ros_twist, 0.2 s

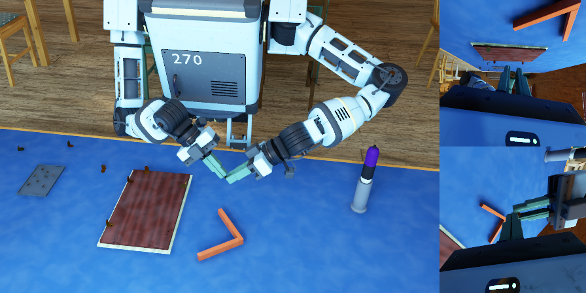R 416 107 149, 16 68 -71, -13 73 67, 0. L 419 137 139, 11 -78 -62, 98 0 18, 13. Base. Camera 1293 247 878, -80 -13 -59, -16 99 0

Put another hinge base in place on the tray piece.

right_twist: {linear: {x: 0.000, y: 0.000, z: 0.000}, angular: {x: 0.00, y: 0.00, z: 0.00}}
right_gripper: {position: 0.000}
left_twist: {linear: {x: -0.004, y: -0.003, z: 0.003}, angular: {x: 0.00, y: -0.01, z: -0.03}}
left_gripper: {position: 0.026}
cmd_vel: {linear: {x: 0.000, y: 0.000}, angular: {z: 0.00}}
